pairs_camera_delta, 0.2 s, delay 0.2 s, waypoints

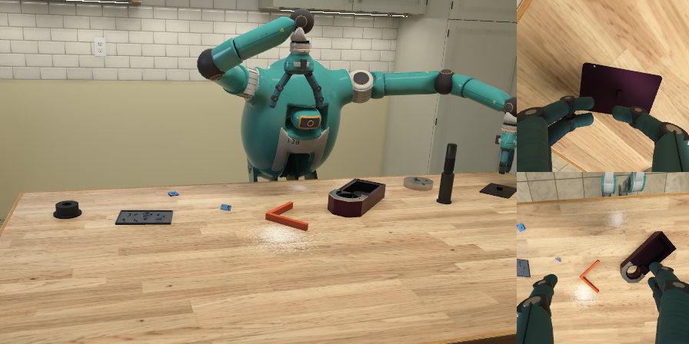R 115 -207 1518, -4 96 28, 97 -4 26, 126, tips 0 -75 146, 12 74 147, -12 74 147. L 867 4 1793, -4 96 28, -53 21 -82, 22, tips 0 20 130, 12 -19 131, -12 -19 131. Base. Camera 527, 4 -96 -28

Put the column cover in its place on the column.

R: position x=+0 y=+0 z=+0 | L: position x=-4 y=+3 z=-5 grip=+1 thumb thumb_x=+0 thumb_y=+0 thumb_z=+0 index index_x=+0 index_y=+0 index_z=+0 middle middle_x=+0 middle_y=+0 middle_z=+0
